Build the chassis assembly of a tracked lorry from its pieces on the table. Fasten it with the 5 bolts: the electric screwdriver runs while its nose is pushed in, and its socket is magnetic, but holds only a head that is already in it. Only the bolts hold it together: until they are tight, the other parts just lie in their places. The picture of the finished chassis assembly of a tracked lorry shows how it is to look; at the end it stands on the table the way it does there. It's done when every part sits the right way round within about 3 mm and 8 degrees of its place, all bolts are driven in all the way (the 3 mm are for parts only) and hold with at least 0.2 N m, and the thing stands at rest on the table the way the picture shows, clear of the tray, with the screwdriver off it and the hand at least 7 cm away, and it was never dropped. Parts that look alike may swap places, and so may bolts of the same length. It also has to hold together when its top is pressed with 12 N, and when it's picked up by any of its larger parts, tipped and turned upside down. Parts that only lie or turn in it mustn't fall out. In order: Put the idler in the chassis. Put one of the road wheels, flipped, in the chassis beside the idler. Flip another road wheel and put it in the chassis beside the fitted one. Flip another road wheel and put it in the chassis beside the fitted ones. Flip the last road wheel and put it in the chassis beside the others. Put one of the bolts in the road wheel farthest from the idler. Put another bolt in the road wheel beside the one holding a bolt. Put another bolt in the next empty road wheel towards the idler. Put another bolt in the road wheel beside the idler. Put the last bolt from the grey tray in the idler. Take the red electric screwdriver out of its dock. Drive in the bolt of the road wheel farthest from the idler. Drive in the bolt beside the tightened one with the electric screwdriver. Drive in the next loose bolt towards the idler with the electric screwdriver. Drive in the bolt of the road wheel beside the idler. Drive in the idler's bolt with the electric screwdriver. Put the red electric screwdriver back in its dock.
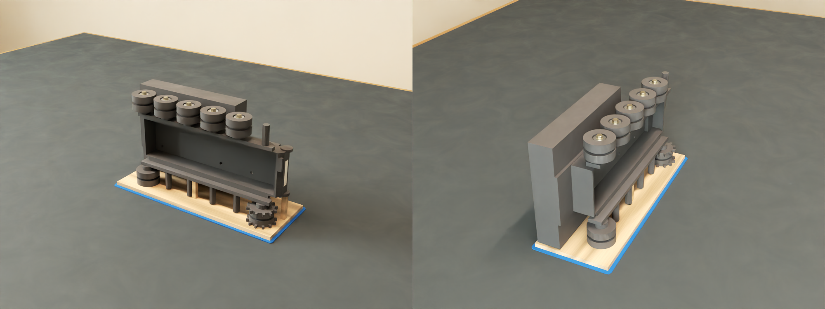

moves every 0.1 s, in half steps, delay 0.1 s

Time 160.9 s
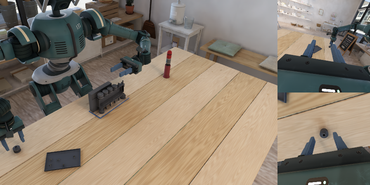C536 R367702417501600501434501425058e304623446 L476642480432501426426500568050e508646596

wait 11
R500502500
R500512498
R500524496
R500530496
R500528500500500500486
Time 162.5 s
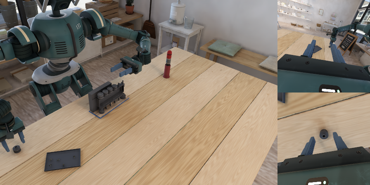C536 R367705417500600501434501425058e305623445 L476642480432501426426500568050e508646596

R500524500
R500522500500500500468
R500514500
hold
hold
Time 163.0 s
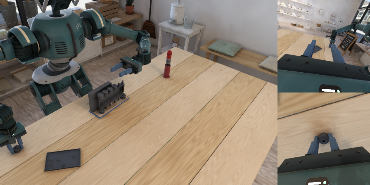C536 R367710417500600501434501425029e306623443 L476642480432501426426500568050e508646596

hold
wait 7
R500492500
R500474500
R502448500502500498500
R510420505504500496500e481504519
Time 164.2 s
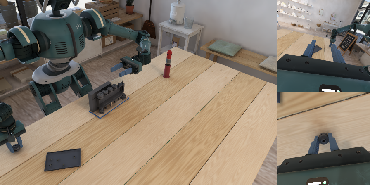C536 R367705417501600502434502425029e305623445 L476642480432501426426500568050e508646596

R527406516510500493500 Le500492502
R552412533517500487500e504506496
R577426543525500480500
R593442548530498474500
R601448550532500472500
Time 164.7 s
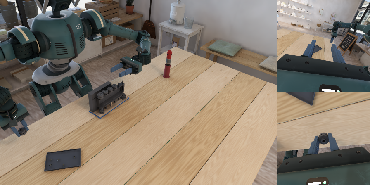C536 R382684425515597518436523427029e306624443 L476642480432501426426500568050e509646596

R598456554534500470500
R596460556534500470500e534488472
R596460556532500470500
R598458558532500470500
R600456558534500470500e544492469
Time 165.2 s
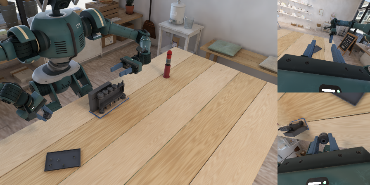C536 R408673440538581545447559439029e316622435 L476642480432501426426500568050e508645596

R600452556534500470500
R598450554532502472500
R598450554532502472500e554498473
R595448552532500470500 Le502506500
R595450552534500470500e563504474
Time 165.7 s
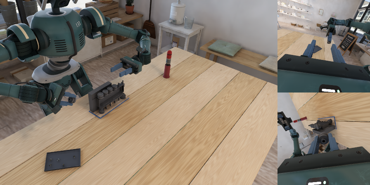C536 R433659455555552565466586461029e330622428 L476642480432501426426500568050e508644596

R595454550534502470500 Le504508500
R597452548532502470500e573514477
R595458548532502472500
R595450546532502470500
R587456551530502472500
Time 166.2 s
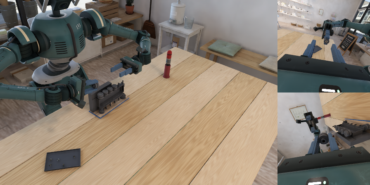C536 R456648466564518575488598486029e346625423 L476642480432501426426500568050e509645596

R577464549525502478500
R557480541513500487500
R534494530
R515500515
hold
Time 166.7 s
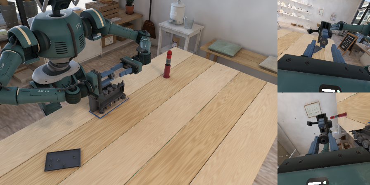C536 R471642477565499576501600501029e363635423 L476642480432501426426500568050e509645596

hold
hold
hold
R500500500502500500500
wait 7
L498500498
L489500491
